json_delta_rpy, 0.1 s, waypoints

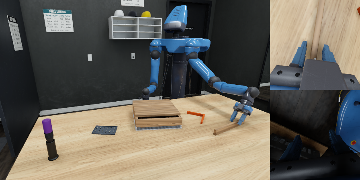R 413 -94 589, 0 0 -100, -99 -16 0, 70. L 506 727 800, 54 -20 -82, -35 -94 0, 42. Base. Camera 1655 854 1317, -72 -63 -30, -66 75 -1

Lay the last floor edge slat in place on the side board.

{"right": {"position": {"x": -0.2, "y": -0.2, "z": 0.2}, "rotation": {"roll": 0.6, "pitch": 0.3, "yaw": -0.3}}, "left": {"position": {"x": -0.1, "y": -0.4, "z": 0.8}, "rotation": {"roll": 0.3, "pitch": 0.4, "yaw": 0.7}, "grip": 0.05}, "base": {"forward": -0.1, "left": -0.6, "turn_left": 0.0}}
